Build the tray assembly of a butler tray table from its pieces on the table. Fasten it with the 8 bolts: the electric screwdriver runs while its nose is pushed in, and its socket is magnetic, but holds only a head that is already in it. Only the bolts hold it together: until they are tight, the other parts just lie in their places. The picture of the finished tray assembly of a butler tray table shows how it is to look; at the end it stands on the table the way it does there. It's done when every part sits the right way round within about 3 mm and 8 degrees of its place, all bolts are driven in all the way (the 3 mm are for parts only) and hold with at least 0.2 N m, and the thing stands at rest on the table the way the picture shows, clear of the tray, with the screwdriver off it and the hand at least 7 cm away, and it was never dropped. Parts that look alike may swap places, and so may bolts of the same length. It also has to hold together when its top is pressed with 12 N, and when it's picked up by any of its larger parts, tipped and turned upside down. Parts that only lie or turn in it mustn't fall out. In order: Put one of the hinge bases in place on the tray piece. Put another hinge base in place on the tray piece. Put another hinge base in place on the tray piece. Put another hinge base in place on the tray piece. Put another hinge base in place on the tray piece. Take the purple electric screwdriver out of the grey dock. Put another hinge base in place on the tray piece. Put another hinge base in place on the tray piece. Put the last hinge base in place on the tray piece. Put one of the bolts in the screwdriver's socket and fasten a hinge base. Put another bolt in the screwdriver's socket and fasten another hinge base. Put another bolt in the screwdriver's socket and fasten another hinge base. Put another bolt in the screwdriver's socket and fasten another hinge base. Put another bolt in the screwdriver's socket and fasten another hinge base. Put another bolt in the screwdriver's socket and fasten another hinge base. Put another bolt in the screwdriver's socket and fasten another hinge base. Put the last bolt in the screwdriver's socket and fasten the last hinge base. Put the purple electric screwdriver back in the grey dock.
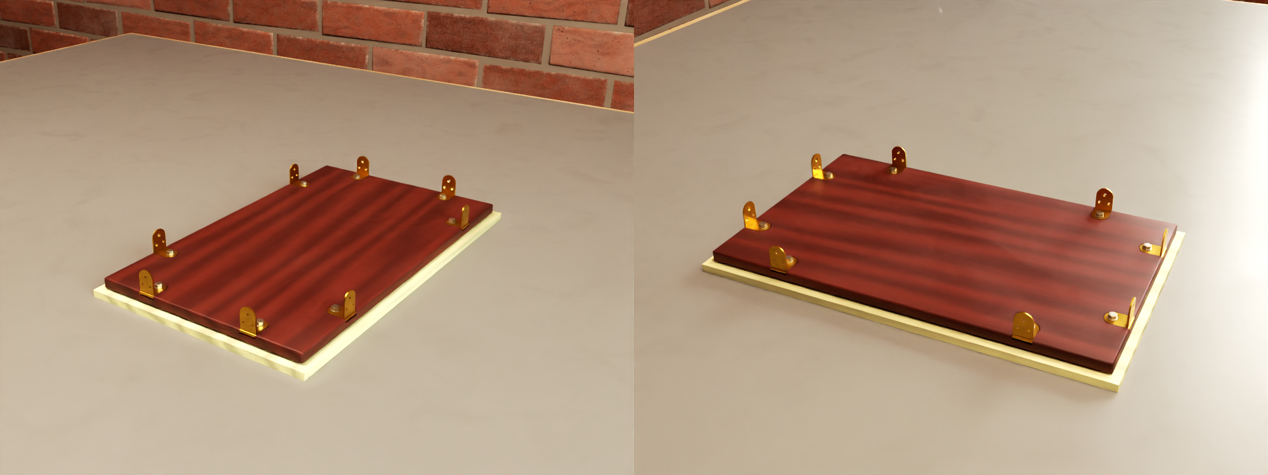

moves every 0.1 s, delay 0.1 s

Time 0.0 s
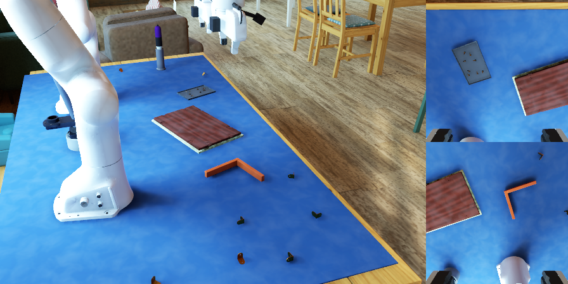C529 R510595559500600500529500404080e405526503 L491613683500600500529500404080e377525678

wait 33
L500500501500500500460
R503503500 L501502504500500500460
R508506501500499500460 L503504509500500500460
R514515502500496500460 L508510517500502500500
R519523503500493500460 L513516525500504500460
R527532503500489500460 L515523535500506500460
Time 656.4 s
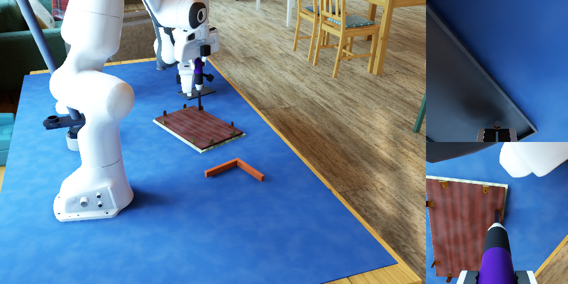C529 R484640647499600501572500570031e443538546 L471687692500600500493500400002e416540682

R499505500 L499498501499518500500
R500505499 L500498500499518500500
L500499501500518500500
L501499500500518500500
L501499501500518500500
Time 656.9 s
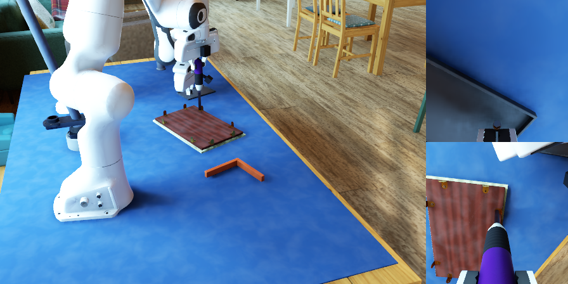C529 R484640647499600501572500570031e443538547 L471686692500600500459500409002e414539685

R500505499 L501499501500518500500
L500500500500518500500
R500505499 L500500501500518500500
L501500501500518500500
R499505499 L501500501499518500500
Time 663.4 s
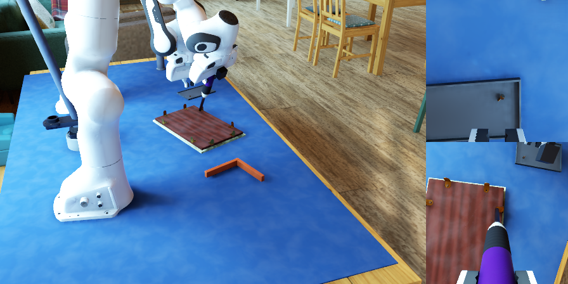C529 R494645627477587543573487567031e446533532 L472677693501600500414500448014e406535690

R502493497502501500500 L500496500500481500500
R502489496 L500496500500481500500
R498479497501500499500 L500496499500482501500
R491469501501500498500 L500496500501482500500
R479466505501501497500 L500496501501481500500
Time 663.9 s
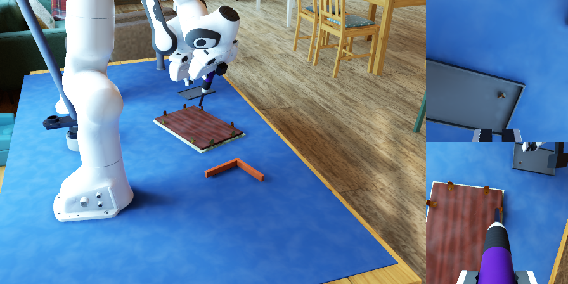C529 R495640625477586545574485566031e442531530 L472675693500600500438500421009e404534688

R470468509502501496500 L500496500500481500500
R468472511502500496500 L501496500500482500500
R473477509501501497500 L500497500500482500500
R479483507501500498500 L500497500500481500500
R485487506 L500497500500481500500
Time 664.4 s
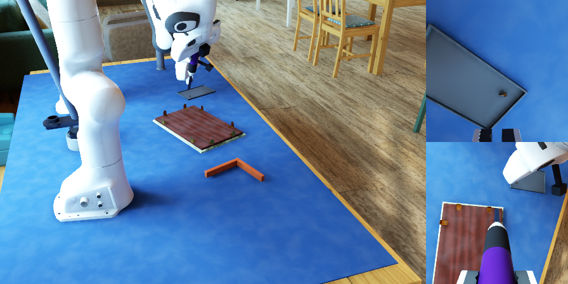C529 R480624630484586548574479564031e427526523 L472673693500600500474501404009e403533686

R492492503501500500500 L501499500500481500500
R496496501 L501501500500482500500
R499498500 L500503501500482500500
L500504500500481500500
L499504500500481500500
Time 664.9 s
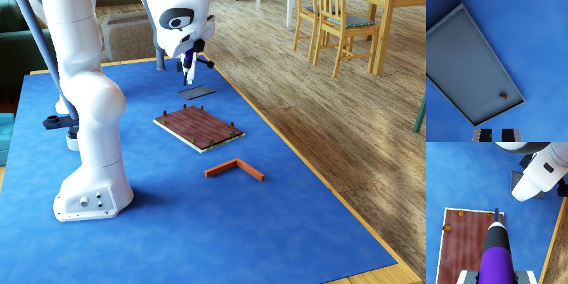C529 R476621631484586548574478564031e424526521 L472673693500600500506500400009e403533685

L499504501500482500500
L499503501500482500500
L500503501500481500500
L501503500500481500500
L501504500500482500500
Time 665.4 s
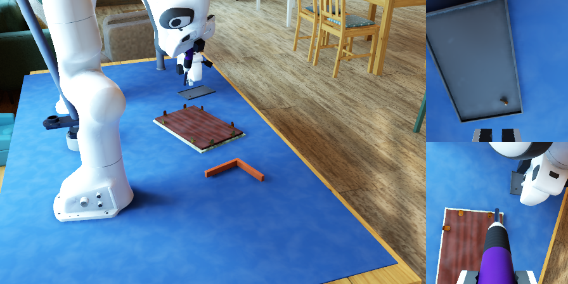C529 R477621631484586549574477564031e424526521 L472675693500600500544500410009e405533684

L500503500500482500500
L500504499500481500500
L500504500500481500500
L500504500500481500500
L500503501500482500500
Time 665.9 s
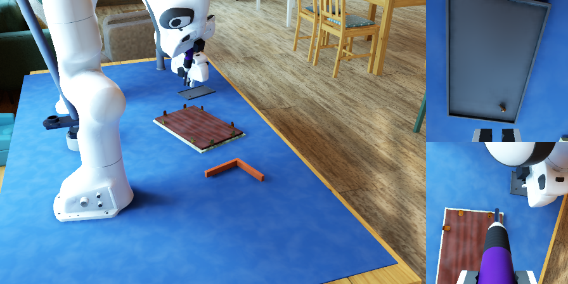C529 R477621631484586548574478564031e424526521 L472677694500600500573500432009e407535682

L500503501500482500500
L500503501500481500500
L500503500500481500500
L500504500500482500500
L500504499500482500500
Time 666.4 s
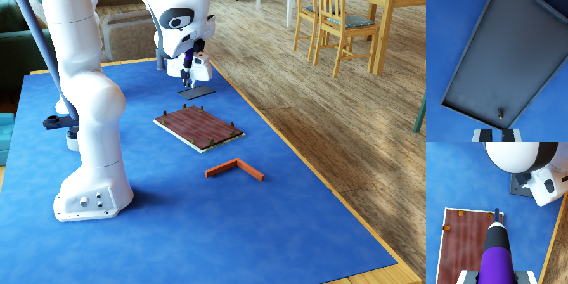C529 R477621631484586548574477564031e424526521 L472679694500600500593500462009e409536681

L500504499500482500500
L500505500500483500500
L500507500500486500500
L500508500500489500500
L500508500500494500500
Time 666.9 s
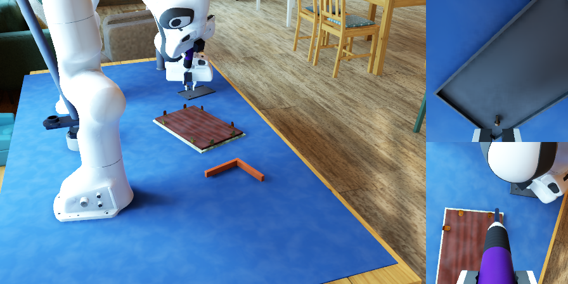C529 R477621631484586548574477564031e424526521 L472682694500600500600500490009e412537679

L500508499
L499505500
L500502501
hold
hold
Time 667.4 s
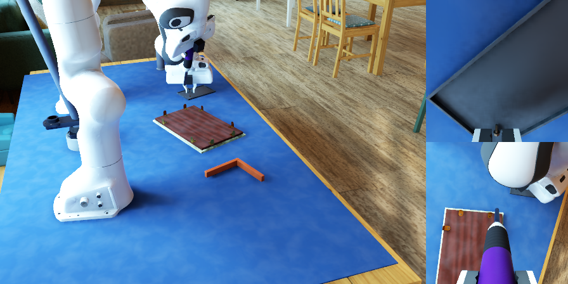C529 R477621631484586549574477564031e424526521 L472685694500600500600500496009e415539679

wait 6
L500501500
L500503500500501500500
L499506500
L499507500
L500506500
L501504500
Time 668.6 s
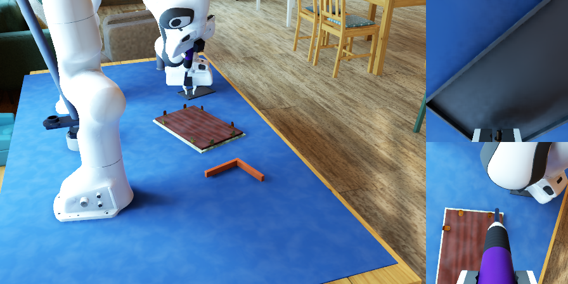C529 R477621631484586549574477564031e424526521 L472687694500600500600500495009e417541679

hold
L500501500
hold
L500501499
L500500499501500500491
hold
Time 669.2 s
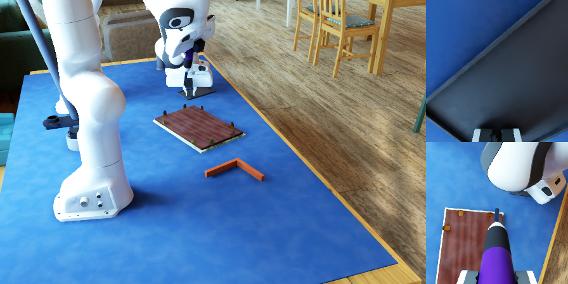C529 R477621631484586549574477564031e424526521 L472688694500600500600500495009e418542679

L500500500500500500500
hold
hold
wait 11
L500500500500500500514
L500500500500500500507
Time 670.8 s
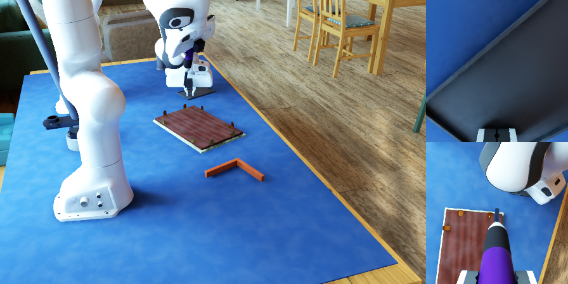C529 R477621631484586549574477564031e424526521 L472688693500600500600500495002e418542679

hold
hold
hold
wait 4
L499500501
hold
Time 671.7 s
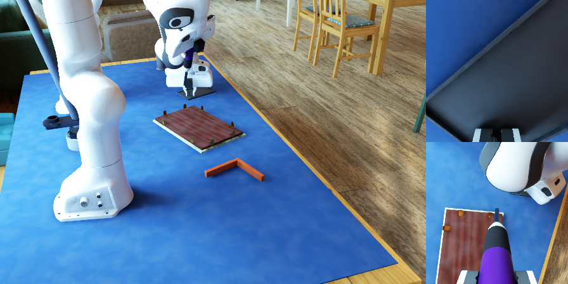C529 R477621631484586549574477564031e424526521 L472688693500600500600500495008e418542679

hold
hold
L501501500500500500492
hold
L500500500
hold
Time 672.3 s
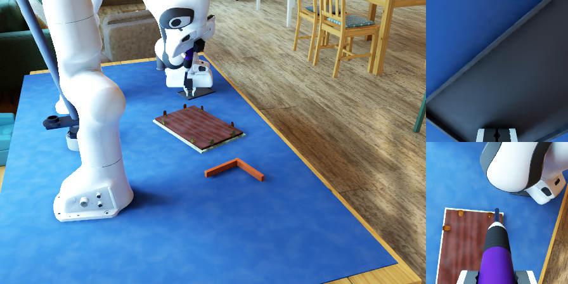C529 R477621631484586549574477564031e424526521 L472689694500600500600500495002e418542679

hold
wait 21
R500497499 L500497500
R501494497 L500493500
R502489496500502501500 L499486500499499500500
R502487495499505503500 L498479500497498500500
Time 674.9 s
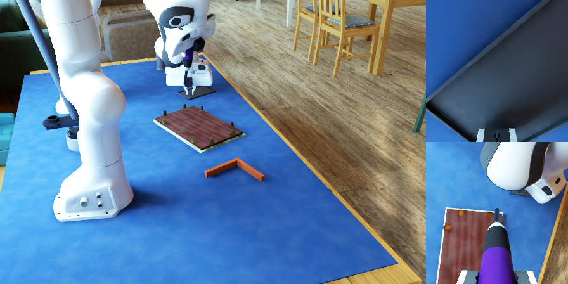C529 R477619630484586549574478563031e423525521 L472686694500600500600500495002e417541679

R500492500499509505500 L495475499493495499500
R498501507498512507500 L490476498489492499500
R496507511498514508500 L485481497487489499500
R496508512498515508500 L482485495485489500500
R496507513498514508500 L479489494485489500500
